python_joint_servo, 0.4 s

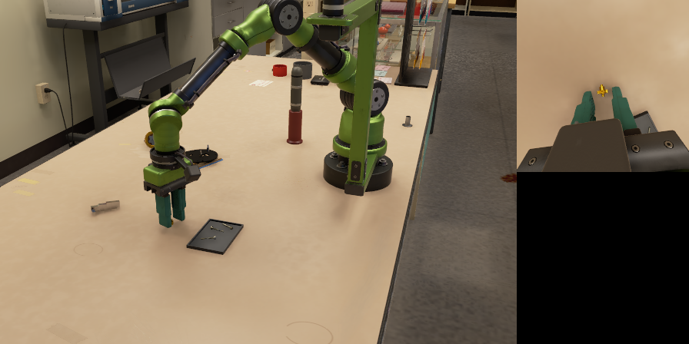R joints -49 45 1 84 -16 59 54, 322 378 22, 0 0 -100, -33 -94 0, 28. Camera -180 1260 576, 30 -86 -41, -94 -33 0
arm.servo_j([-0.855, 0.785, 0.014, 1.475, -0.285, 1.033, 0.934])
arm.gripper.move(0.028)

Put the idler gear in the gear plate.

arm.servo_j([-0.854, 0.799, 0.015, 1.477, -0.280, 1.013, 0.940])
